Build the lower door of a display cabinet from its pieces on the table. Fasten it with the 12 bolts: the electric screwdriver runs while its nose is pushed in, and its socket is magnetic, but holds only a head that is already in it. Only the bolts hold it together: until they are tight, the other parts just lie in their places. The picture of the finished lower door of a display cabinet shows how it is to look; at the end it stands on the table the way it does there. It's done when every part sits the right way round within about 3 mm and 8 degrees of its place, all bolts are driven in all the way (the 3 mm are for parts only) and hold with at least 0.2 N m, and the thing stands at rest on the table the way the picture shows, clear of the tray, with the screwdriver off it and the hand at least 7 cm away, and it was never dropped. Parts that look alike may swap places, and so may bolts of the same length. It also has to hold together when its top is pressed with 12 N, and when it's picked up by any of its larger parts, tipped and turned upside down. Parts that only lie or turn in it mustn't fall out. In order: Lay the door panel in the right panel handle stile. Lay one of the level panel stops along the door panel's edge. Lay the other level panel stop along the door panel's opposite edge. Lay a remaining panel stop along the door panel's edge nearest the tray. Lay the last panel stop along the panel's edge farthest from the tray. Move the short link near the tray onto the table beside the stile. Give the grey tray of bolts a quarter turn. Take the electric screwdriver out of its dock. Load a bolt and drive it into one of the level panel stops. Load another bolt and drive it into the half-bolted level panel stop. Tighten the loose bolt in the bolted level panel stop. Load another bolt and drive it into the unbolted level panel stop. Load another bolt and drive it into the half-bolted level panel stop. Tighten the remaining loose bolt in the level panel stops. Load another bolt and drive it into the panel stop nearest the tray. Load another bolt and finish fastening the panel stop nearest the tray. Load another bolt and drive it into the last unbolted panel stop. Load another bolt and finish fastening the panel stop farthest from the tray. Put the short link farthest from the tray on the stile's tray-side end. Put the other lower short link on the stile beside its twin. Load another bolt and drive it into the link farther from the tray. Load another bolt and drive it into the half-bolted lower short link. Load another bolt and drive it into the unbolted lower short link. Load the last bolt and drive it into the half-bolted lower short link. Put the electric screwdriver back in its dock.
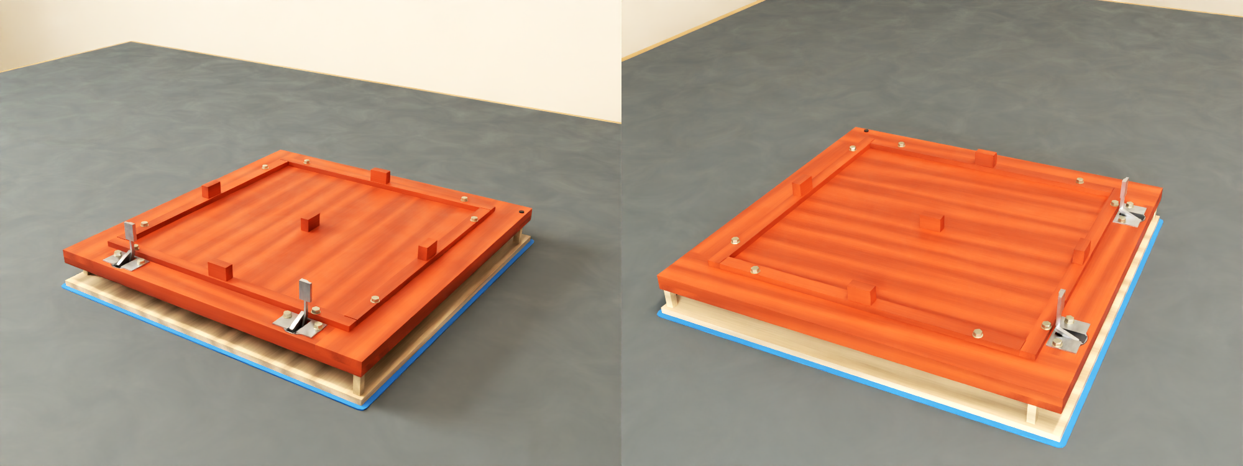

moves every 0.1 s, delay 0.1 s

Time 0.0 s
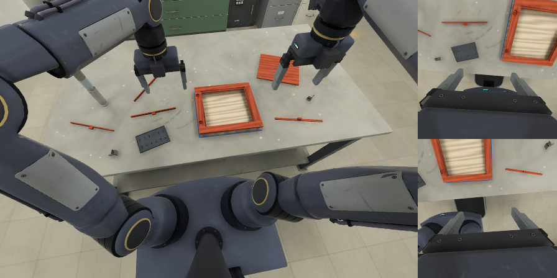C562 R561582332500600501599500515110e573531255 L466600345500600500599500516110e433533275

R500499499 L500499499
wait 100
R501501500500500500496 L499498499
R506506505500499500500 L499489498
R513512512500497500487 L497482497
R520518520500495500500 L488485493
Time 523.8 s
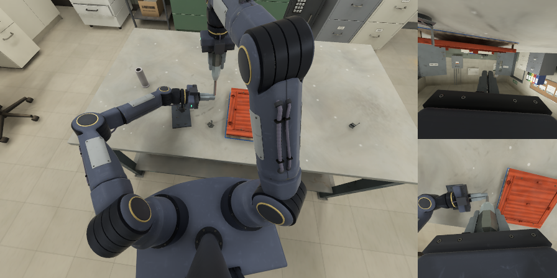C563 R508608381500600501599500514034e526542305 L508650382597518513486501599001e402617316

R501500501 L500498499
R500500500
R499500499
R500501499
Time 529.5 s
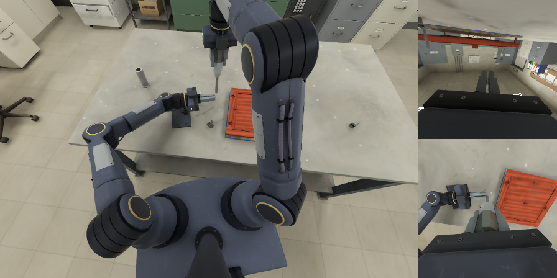C563 R511604382500600501599500514034e528541305 L509649382599500514486501599004e403630314

R508497500
hold
R501498499
hold
hold
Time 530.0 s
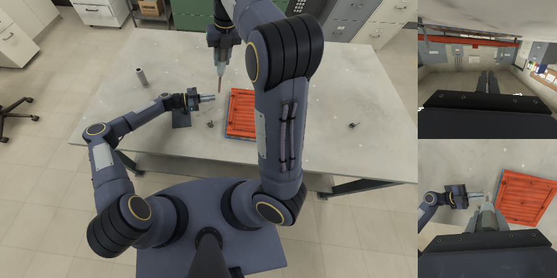C563 R514604382500600501599500514034e529541305 L509649382599500514486501599004e403630314

hold
hold
hold
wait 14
R504498501 L497500498501500501500
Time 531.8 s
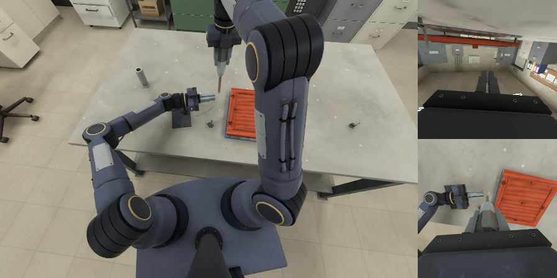C563 R514604382500600501599500514034e529541305 L509649382599500514486501599004e403630314

R513500506 L489500497503500502500e493500495
R523502513 L484501497507500505500
R532505520e506512519 L484502498516501511500
R538506523 L487504499524503517500
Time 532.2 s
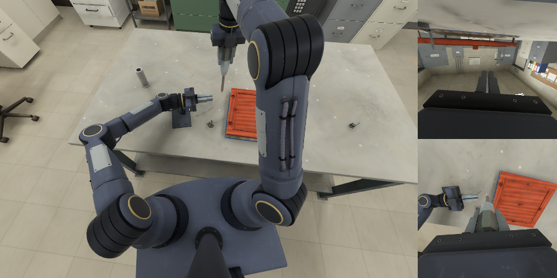C563 R522605388500600500599500514034e531544310 L503650381599507514487487598004e399627312

R541508523 L488504499527504519500
R536509520 L489504498527506519500
R525514513 L487505498527507520500
R512517506 L487505498526509520504
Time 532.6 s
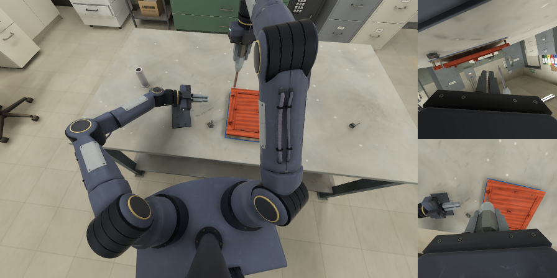C563 R537610397500600500599500514034e536549318 L498653381594530514504448585004e396615312

R504517501 L486504498526511519500e499479500
R500513499 L486504498525513519500
R499507498 L485504498524514519500
R500500499 L486503498523515519500
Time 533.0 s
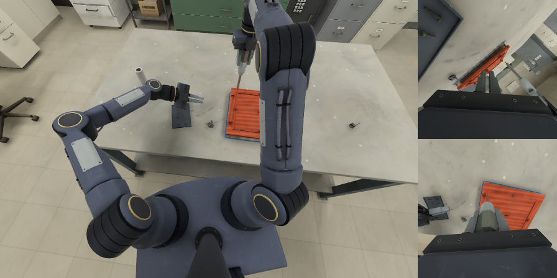C563 R538617397500600501599500514034e536550319 L492655380587549513532427560007e396606312

L486504498522517519500
L486504498521519519500
L485504499520519518500
L485504498519521518500e507488502
